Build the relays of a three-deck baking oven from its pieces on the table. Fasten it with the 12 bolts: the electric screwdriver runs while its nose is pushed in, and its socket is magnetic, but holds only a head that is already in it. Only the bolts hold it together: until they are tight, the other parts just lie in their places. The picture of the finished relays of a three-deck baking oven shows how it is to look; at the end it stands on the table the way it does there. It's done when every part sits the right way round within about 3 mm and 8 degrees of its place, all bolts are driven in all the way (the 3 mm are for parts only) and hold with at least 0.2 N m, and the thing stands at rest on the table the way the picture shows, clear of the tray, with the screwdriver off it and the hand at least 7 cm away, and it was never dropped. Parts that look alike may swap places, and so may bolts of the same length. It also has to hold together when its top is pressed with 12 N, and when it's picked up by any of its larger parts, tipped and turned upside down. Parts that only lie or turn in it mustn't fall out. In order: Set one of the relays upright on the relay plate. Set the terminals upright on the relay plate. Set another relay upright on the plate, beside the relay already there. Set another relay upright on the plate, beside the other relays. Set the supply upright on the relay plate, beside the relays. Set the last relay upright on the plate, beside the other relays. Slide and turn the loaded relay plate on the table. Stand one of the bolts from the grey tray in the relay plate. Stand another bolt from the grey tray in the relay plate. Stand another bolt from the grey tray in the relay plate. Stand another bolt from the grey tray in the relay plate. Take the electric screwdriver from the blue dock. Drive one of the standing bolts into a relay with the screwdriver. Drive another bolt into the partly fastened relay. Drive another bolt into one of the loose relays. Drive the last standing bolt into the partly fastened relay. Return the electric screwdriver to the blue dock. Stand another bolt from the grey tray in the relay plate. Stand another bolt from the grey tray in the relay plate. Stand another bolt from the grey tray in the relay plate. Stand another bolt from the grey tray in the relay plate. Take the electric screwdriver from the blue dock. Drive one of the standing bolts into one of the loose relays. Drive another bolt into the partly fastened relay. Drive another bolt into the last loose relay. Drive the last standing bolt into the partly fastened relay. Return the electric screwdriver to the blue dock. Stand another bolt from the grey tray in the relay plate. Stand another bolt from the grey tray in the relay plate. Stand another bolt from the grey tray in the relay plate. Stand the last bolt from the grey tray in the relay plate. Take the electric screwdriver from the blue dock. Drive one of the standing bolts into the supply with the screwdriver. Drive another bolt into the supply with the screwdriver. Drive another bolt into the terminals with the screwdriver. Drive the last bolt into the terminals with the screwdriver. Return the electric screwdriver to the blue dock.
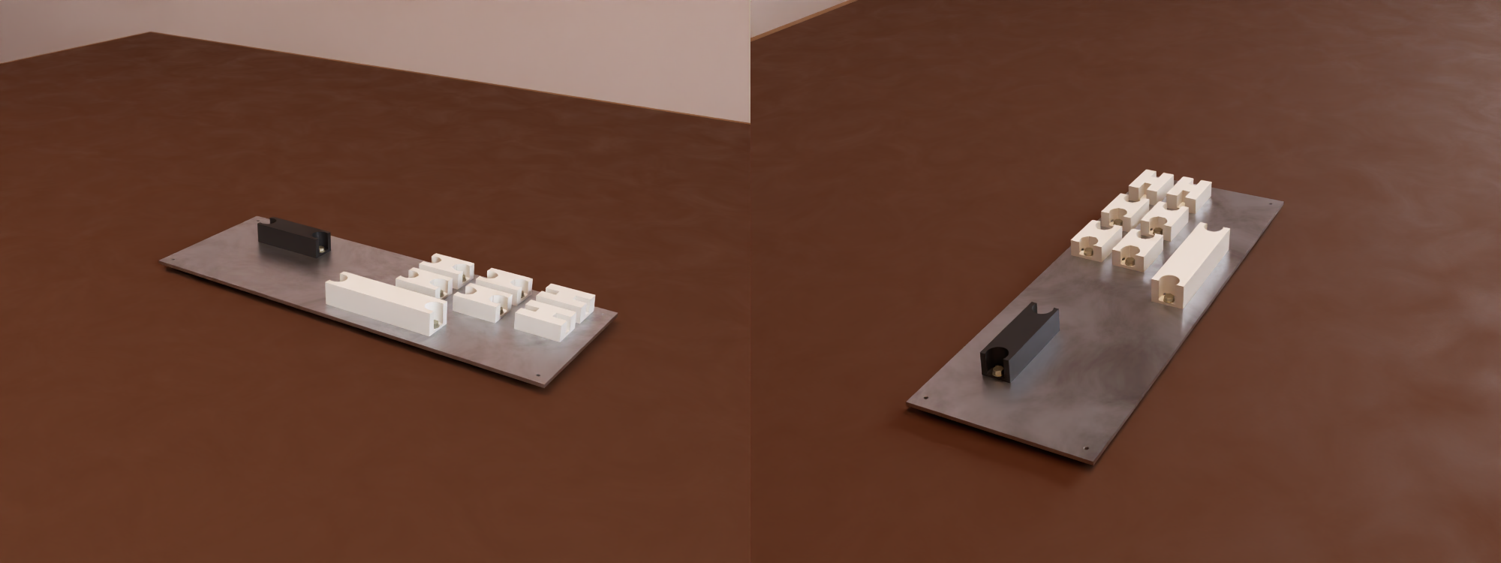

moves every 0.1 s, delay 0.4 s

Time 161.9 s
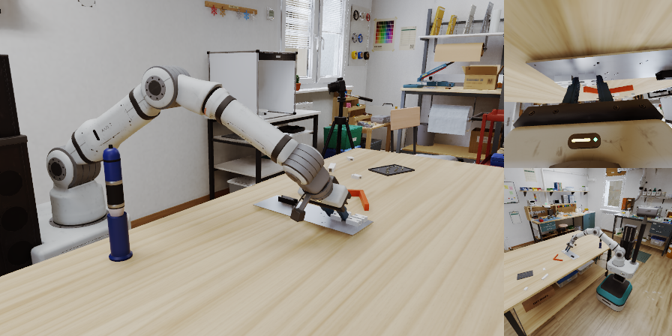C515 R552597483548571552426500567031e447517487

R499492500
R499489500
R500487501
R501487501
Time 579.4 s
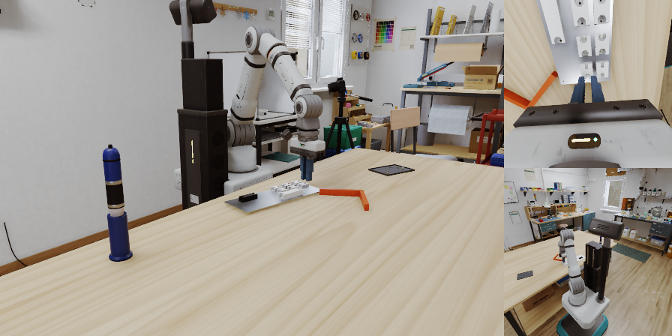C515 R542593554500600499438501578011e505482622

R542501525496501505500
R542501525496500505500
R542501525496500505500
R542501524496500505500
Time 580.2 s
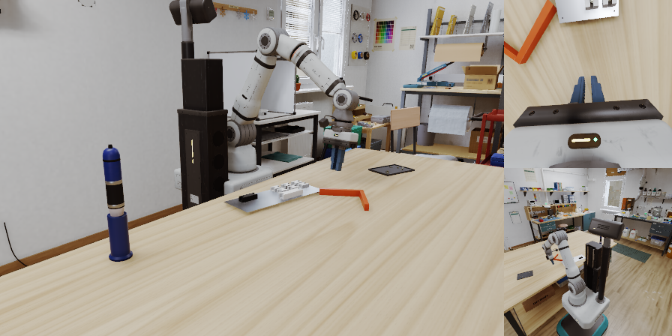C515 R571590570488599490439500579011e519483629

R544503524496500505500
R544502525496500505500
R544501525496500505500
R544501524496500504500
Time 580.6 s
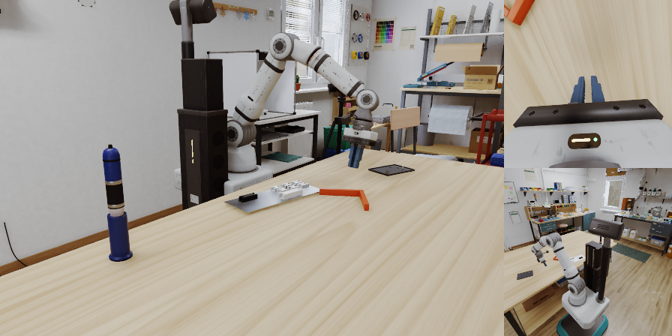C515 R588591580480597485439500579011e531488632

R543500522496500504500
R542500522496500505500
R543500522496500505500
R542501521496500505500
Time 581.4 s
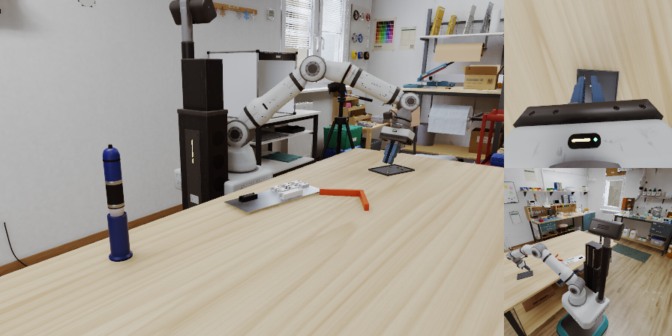C515 R625592599466590474439500579011e560509639

R506509503
R502507501
hold
hold
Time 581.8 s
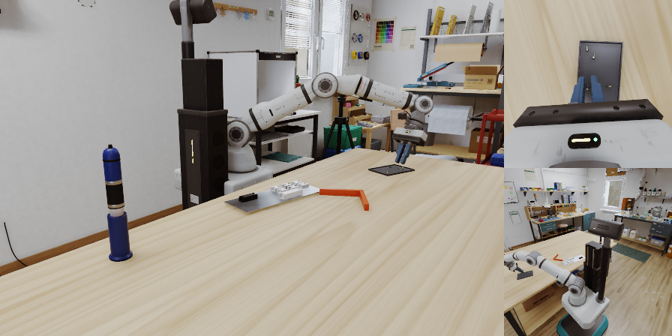C515 R638594606461587470439500579011e571524642

hold
hold
hold
hold
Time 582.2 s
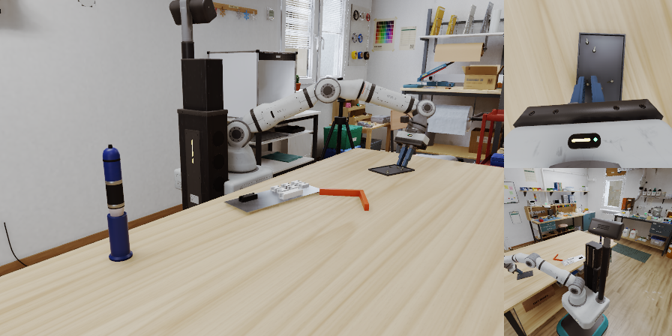C515 R639597607460586470439500579011e573528643

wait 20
R500501499
R499503499500501500500
R499505499
R500506499
R500506499
R500504500
hold
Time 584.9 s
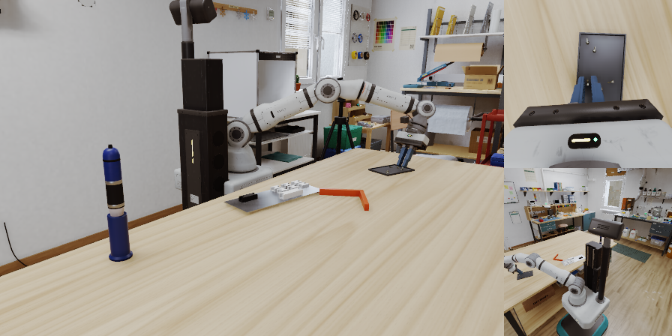C515 R639597607460587470439500579011e573528642

R500501500500500500489
hold
hold
hold
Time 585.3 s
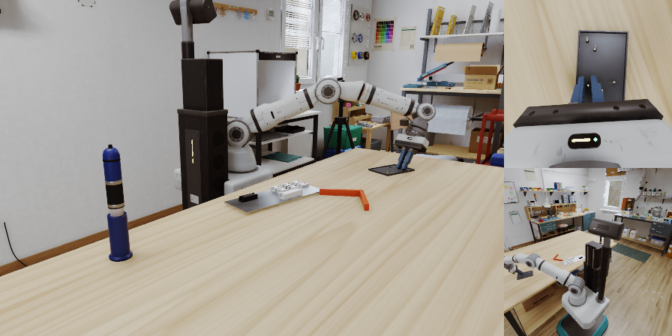C515 R639600607460586470440500580011e573528642

hold
hold
hold
hold
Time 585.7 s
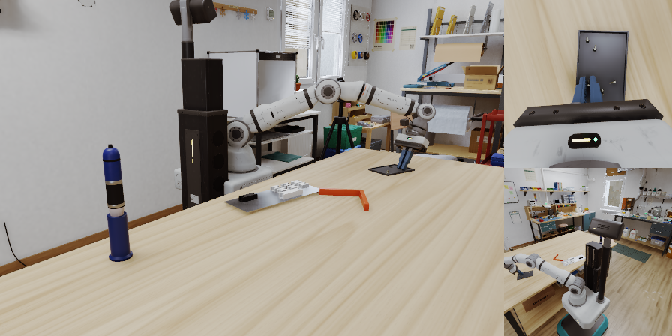C515 R639600607460586470440500580006e573529642

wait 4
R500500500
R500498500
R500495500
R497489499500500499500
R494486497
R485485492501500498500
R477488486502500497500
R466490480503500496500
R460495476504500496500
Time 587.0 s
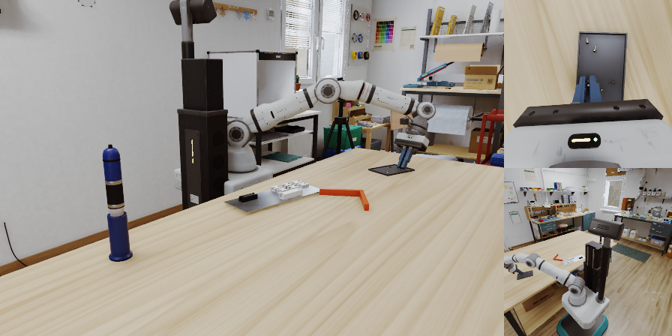C515 R639598606460587470440500580006e573527642

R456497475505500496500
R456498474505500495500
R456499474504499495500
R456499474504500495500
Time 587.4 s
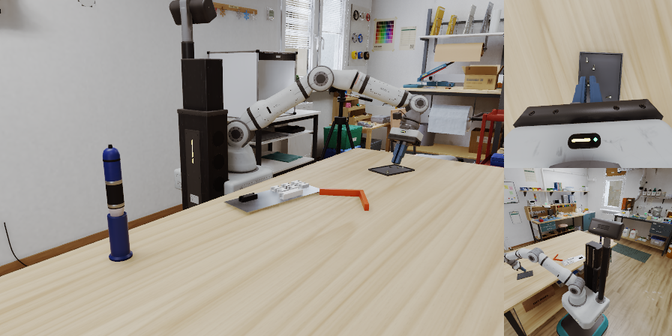C515 R630593601464589472440501580006e564514640

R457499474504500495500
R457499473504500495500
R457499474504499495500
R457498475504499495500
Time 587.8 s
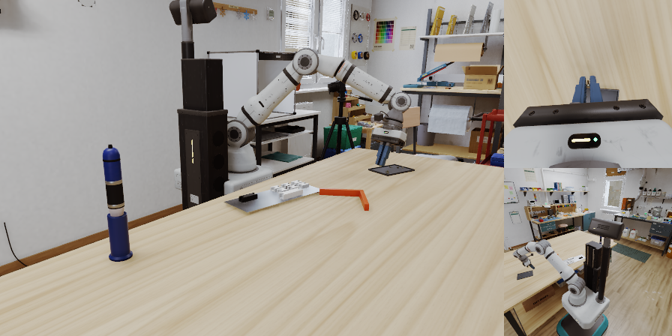C515 R611592590470593478439500579007e549500635

R456497476504500495500
R455498476504500496500
R454498475504500496500
R454499475504500495500
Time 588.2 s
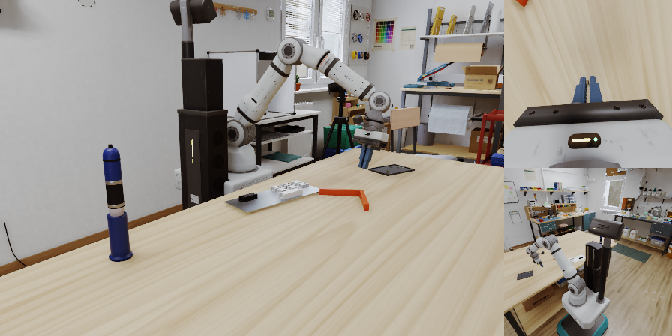C515 R593592580478596483439500579006e535491631

R454499476503500495500
R454498477503499495500
R455498476504499495500
R456499475504500495500
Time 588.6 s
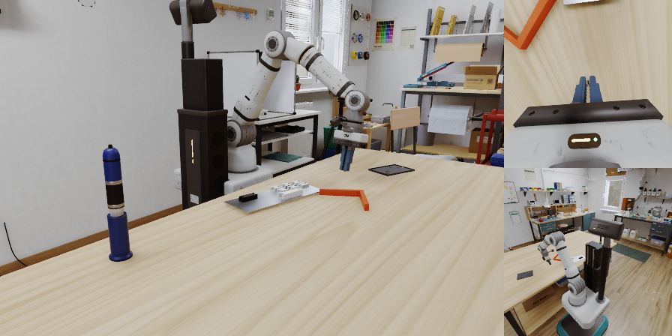C515 R574591569485598489438500579006e522485628

R459501475504500496500
R464502477503500497500
R472504481502500497500
R480506487502500498500
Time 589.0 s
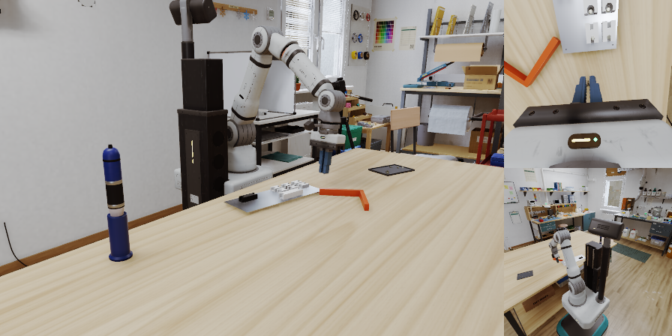C515 R555590559493600494438501578006e511482626

R488507494501500499500
R495506498
R499503500
hold
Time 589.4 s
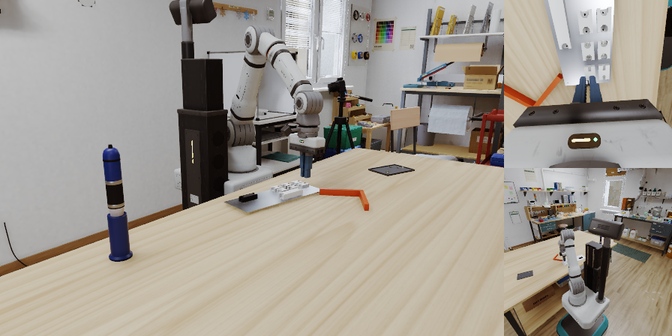C515 R539591550499600499438500578006e504482621

hold
hold
hold
hold
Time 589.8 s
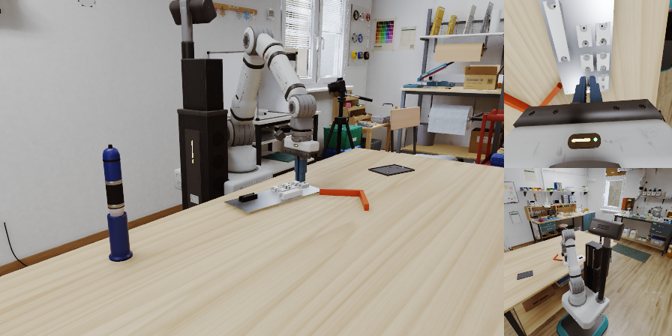C515 R536593548500600500438500578006e504483619

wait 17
R500500501
R501501501
R501502502
R501503502
R501503501500501500500
R501504500
R500504500
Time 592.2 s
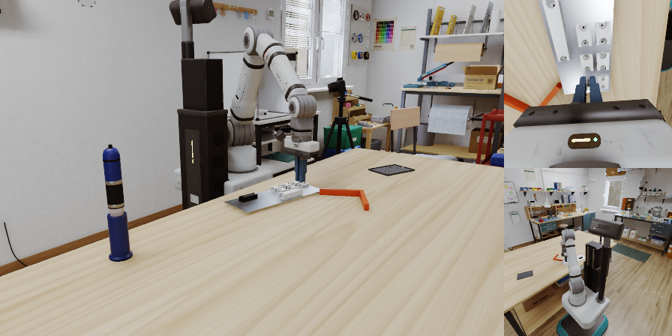C515 R536594549500600500438500578006e504483619

R499504500
hold
R500501500500500500514
R500500501500500500505
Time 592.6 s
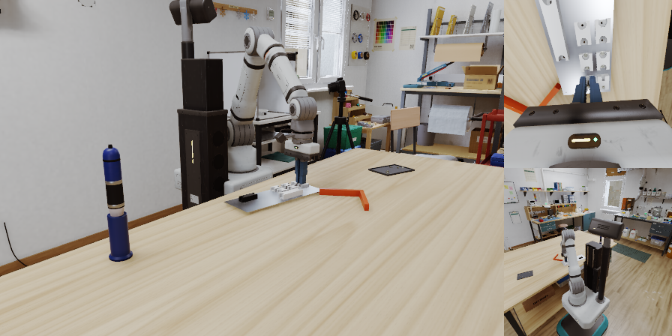C515 R537595549500600500438500579006e504483618

hold
hold
hold
hold
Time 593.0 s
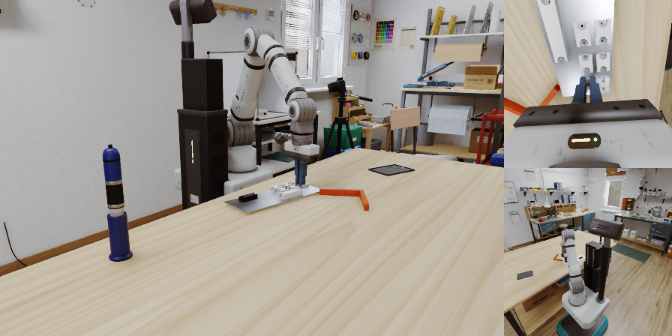C515 R536596549500600500438500579006e504483618

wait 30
R500499500
R500496500
R501493500
R504490502
R509489504499500501500
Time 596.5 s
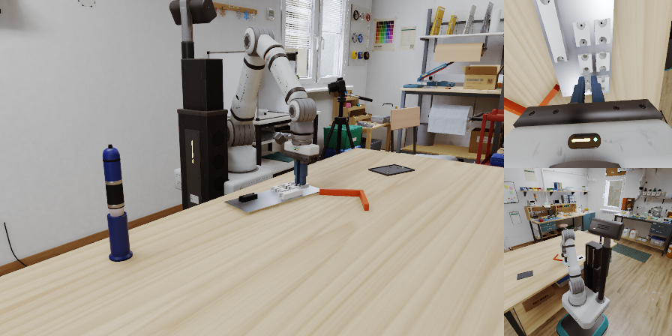C515 R536596549500600500438500579011e504483618

R517489509499501503500
R525491515498502504500
R535494520498503505500
R540497524497503506500
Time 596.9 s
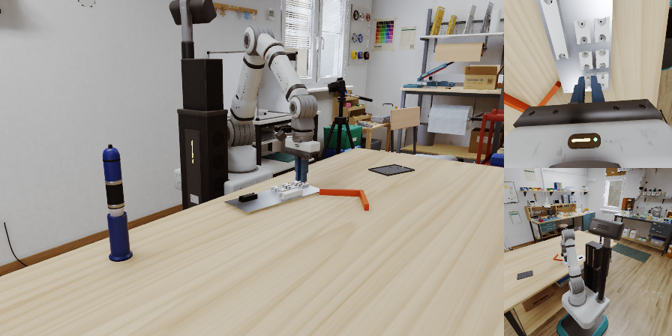C515 R538593550500600500438500579011e504483619

R542500525497503506500
R541501526497504506500
R541500526497504506500
R542500526496503506500
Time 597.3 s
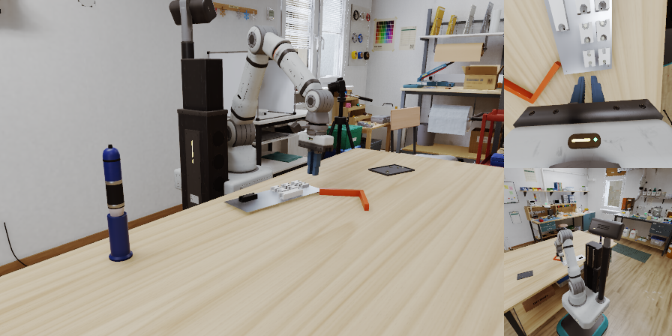C515 R549590556493600497441499581011e508482623

R542501525496503506500
R541502524497504506500
R542501525497504506500
R543499525496503506500
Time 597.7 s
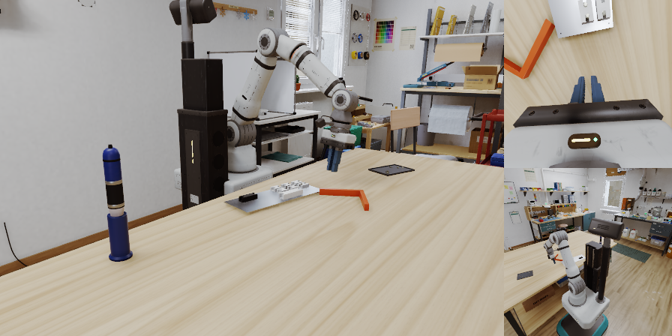C515 R567590567484598493445497584011e518484627

R543500525496503506500
R542501524496503506500
R541501523496503506500
R541500524496503506500
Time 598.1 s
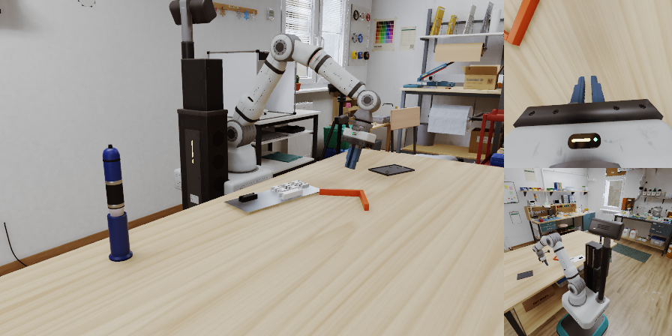C515 R585590577474596489450497587011e530488629

R541501524496503506500
R540502525496503506500
R536505523496503505500
R530508520497502504500
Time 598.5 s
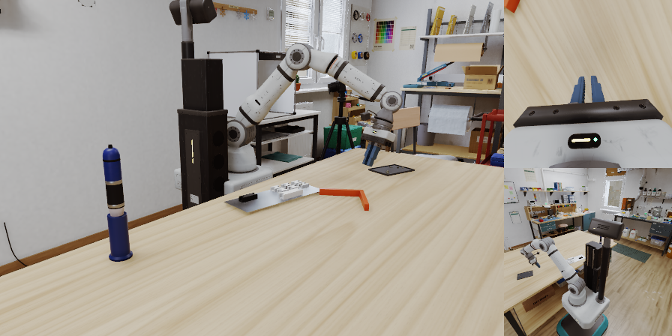C515 R602590587465592484454498589011e544496632

R521510514498501503500
R513511508499501502500
R506509504
R502507502
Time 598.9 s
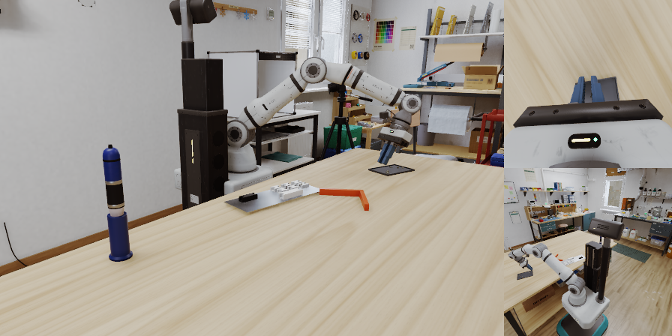C515 R618592597456588481458499591011e558509635

R500504501
hold
hold
hold
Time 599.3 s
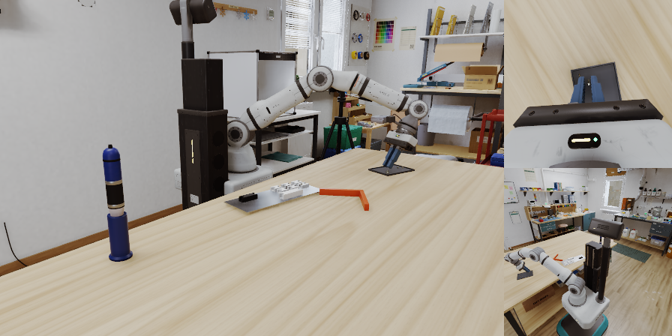C515 R623596600454586480459499591011e565516637

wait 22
R499501499499499500500
R499503499
R499505500
R500506500
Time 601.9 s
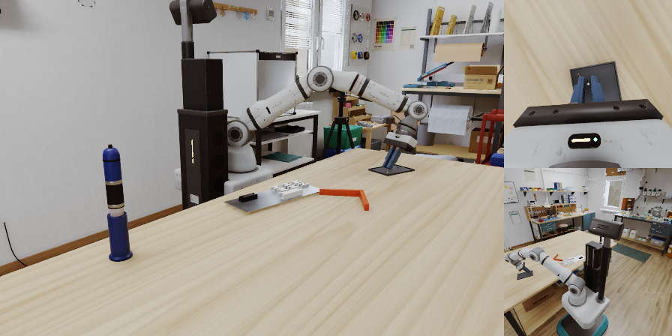C515 R623597601454587480459499591011e565517637

R500506500
R500504500
R500502500
R500501500500499500489
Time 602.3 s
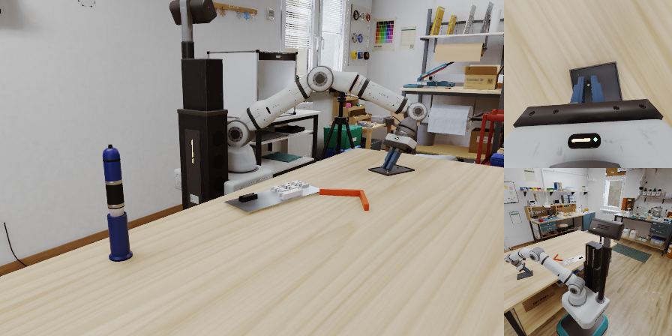C515 R623598600454586479459500591011e565517637

hold
hold
hold
hold
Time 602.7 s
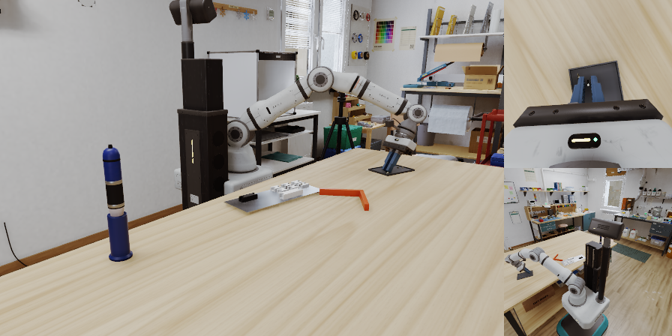C515 R623600600454586479458500591011e565517637

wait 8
R499498500
R499495500
R497489499
R495486497501500499500
R488485493502500498500
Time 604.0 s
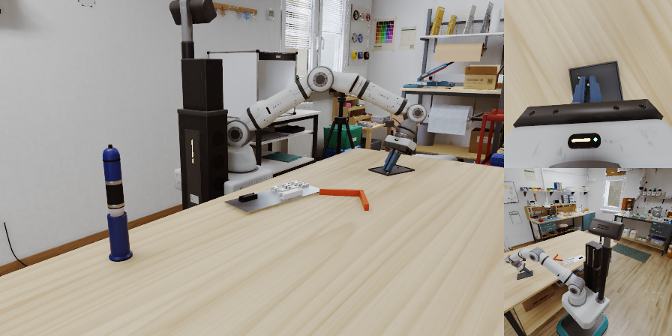C515 R623599600454586479458500591006e565517637

R479487489502499497500
R469490484503498496500
R462493481504497495500
R459497479505497495500
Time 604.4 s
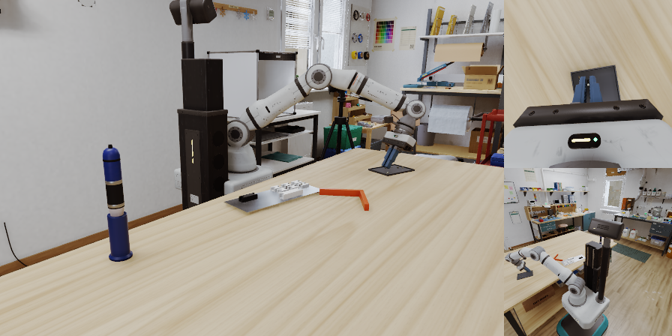C515 R621595600455587479458500591006e563514637

R458498478504497494500
R457498478504497494500
R455496479504497494500
R454496479504497494500
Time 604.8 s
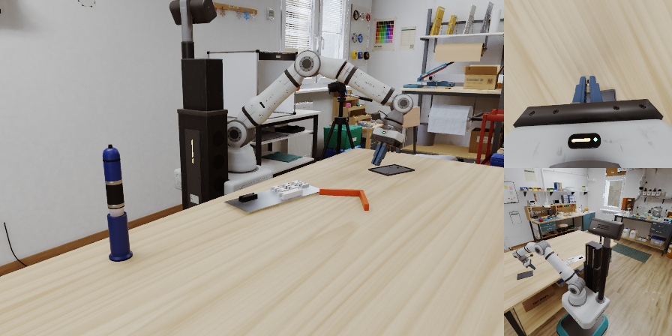C515 R608592593462591482455498589006e553503635

R453497477504497494500
R455498478504496495500
R458498479504496495500
R460498480504497494500
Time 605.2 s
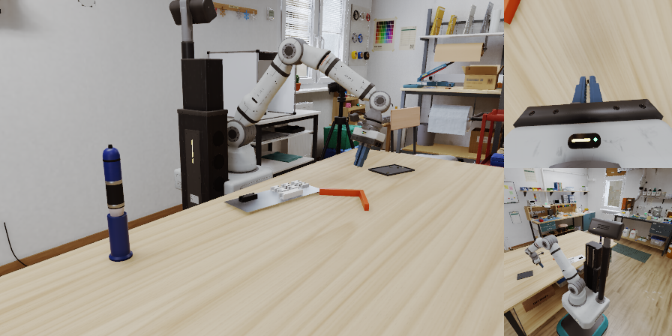C515 R589591584471595486451497587006e537491632

R459498479504497494500
R459499479503497494500
R458500479503497494500
R458499479503496494500
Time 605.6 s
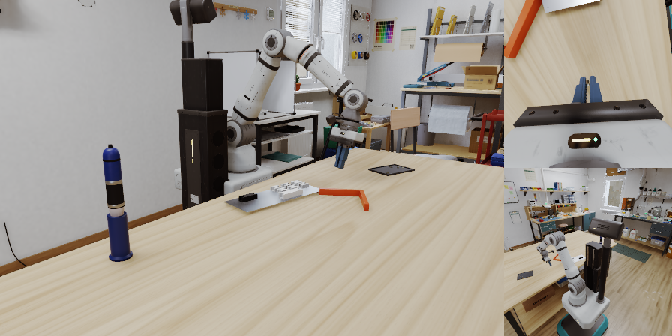C515 R571590575480597491446497584006e523484631

R458497478503496494500
R460498479503497494500
R462501480503497495500
R470504483502498496500
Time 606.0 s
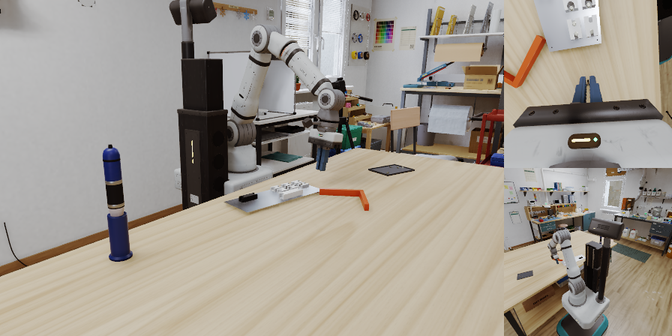C515 R553590566489599495442498581006e511480630

R478507488501498497500
R488507493
R495506497
R499504499
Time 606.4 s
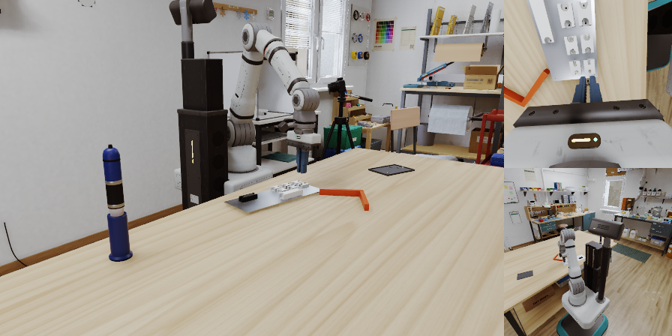C515 R537589558498600499438500578006e502479628

hold
hold
hold
hold
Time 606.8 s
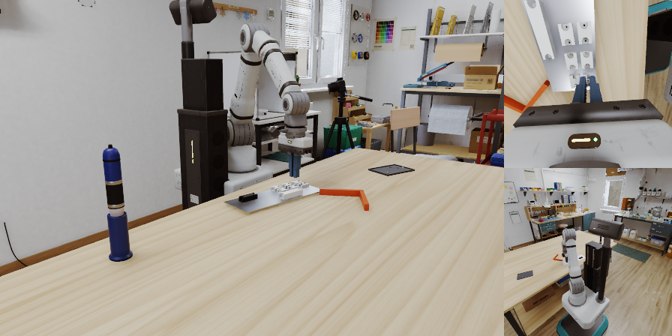C515 R532592555500600499437501577006e501480625

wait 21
R500502500500501500500
R500504500
R501505500500501500500
R500505500
R500506501
R499505501
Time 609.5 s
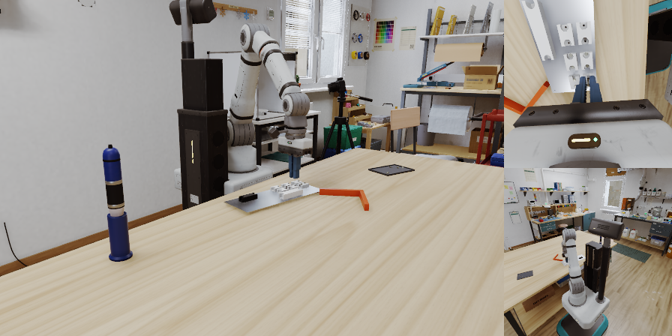C515 R532593555500600499437501578006e501480625

R500504501
hold
R500501500500500500514
R500500500500500500505
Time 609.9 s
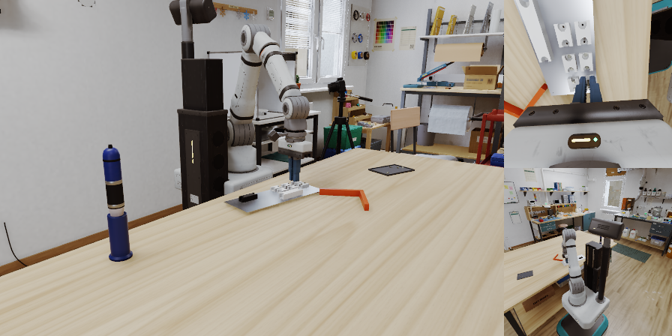C515 R532595555500600499438501578006e501480623

hold
hold
hold
hold
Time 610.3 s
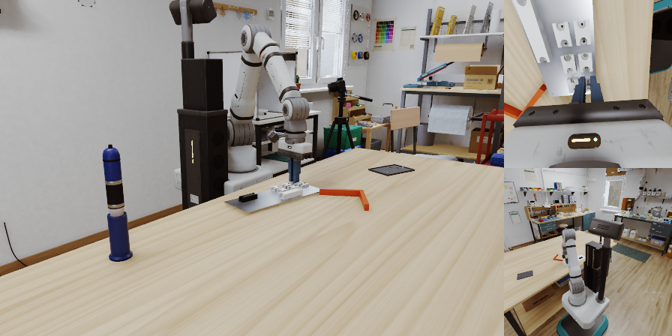C515 R532596555500600499438501578013e501481623

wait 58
R500499500
R500497500
R499493500
R497489502
R494487505
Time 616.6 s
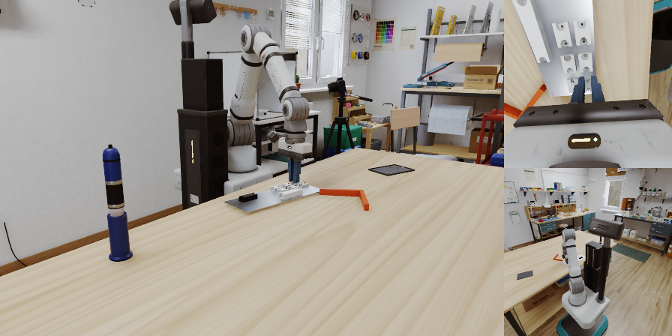C515 R532596555500600499438501578011e501481623

R488487511
R481488517
R473490523
R469493527
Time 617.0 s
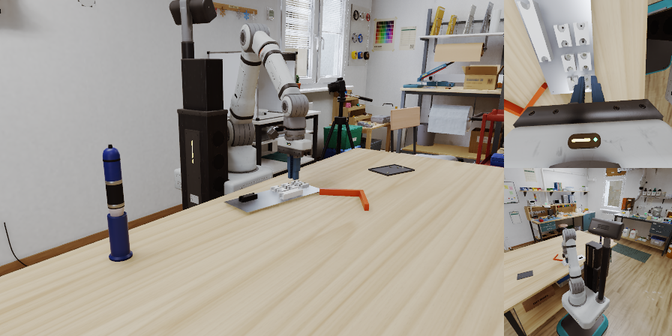C515 R531593556500600499438501578011e501480625

R467495529
R467496529
R469496525
R473496519
